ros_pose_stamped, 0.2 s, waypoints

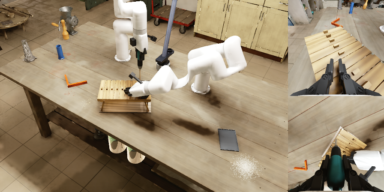R 342 34 299, 0 0 -100, 41 91 1, 31. L 486 53 140, 5 -87 -49, -100 -6 0, 12. Camera 1419 793 1126, -63 -42 -65, -56 83 0
right_pose: {position: {x: 0.3420, y: 0.0336, z: 0.2991}, orientation: {x: 0.211, y: 0.977, z: 0.002, w: 0.001}}
right_gripper: {position: 0.0312}
left_pose: {position: {x: 0.4855, y: 0.0526, z: 0.1401}, orientation: {x: 0.629, y: -0.591, z: 0.368, w: 0.346}}
left_gripper: {position: 0.0119}

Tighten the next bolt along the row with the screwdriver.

right_pose: {position: {x: 0.3444, y: 0.0333, z: 0.2957}, orientation: {x: 0.211, y: 0.977, z: 0.002, w: -0.001}}
right_gripper: {position: 0.0003}
left_pose: {position: {x: 0.4846, y: 0.0535, z: 0.1358}, orientation: {x: 0.632, y: -0.591, z: 0.364, w: 0.343}}
left_gripper: {position: 0.0121}
